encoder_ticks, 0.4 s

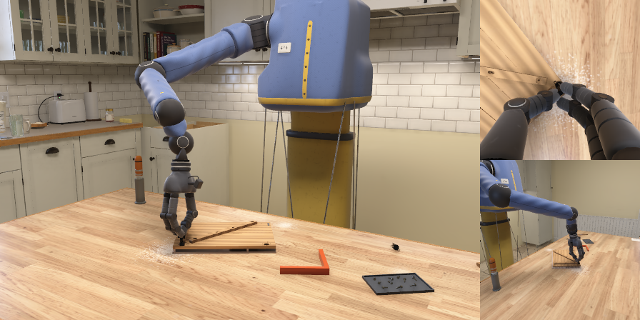R joints 69 23 -91 77 -64 -22 147, 868 -41 69, 18 10 -98, 97 -15 17, 0, tips 0 -11 176, 15 9 178, -15 5 176. Torso joints 875. Base. Camera 1829 785 523, -83 -53 -19, -53 84 0
2832,2308,1009,2925,1319,1803,3716,0,0,-11,176,15,9,178,-15,5,176,875,0,0,2048

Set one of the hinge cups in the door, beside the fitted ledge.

2844,2269,1005,2863,1260,1838,3717,0,0,-4,174,15,-1,173,-15,3,174,875,0,0,2048
